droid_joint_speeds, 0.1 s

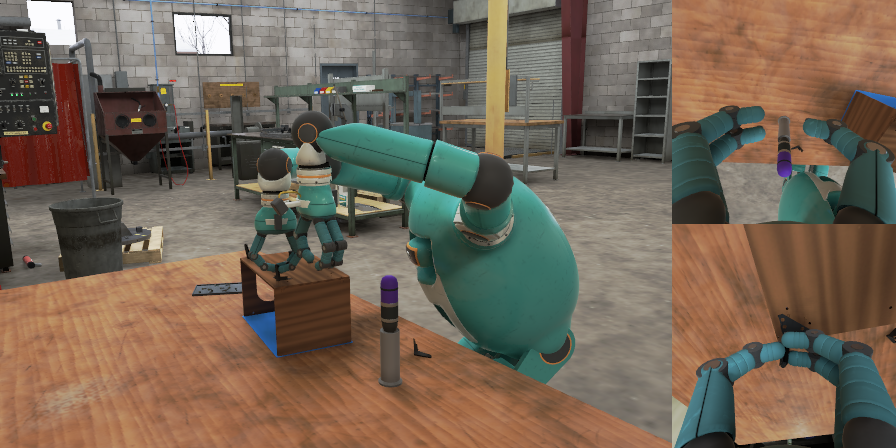R joints 139 13 -83 47 -72 91 62, 538 157 951, 3 5 -100, -100 -4 -3, 0, tips 0 -8 129, 12 6 129, -12 10 131. L joints 143 96 -94 89 -70 105 -47, 490 420 1031, 0 -1 -100, 34 -94 0, 37, tips 0 28 130, 12 -27 131, -12 -27 131. Torso joints 356. Base. Camera 658 1444 1319, -19 -96 -20, -98 20 -3

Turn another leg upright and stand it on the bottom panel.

[-0.01, -0.01, -0.01, -0.04, 0.01, 0.04, 0.01, 1.00, 0.000, 0.000, 0.000, 0.000, 0.000, 0.000, 0.000, 0.000, 0.000, 0.00, 0.00, 0.00, 0.00, 0.00, 0.00, 0.00, 0.70, 0.000, 0.000, 0.000, 0.000, 0.000, 0.000, 0.000, 0.000, 0.000, 0.000, 0.000, 0.000, 0.00]
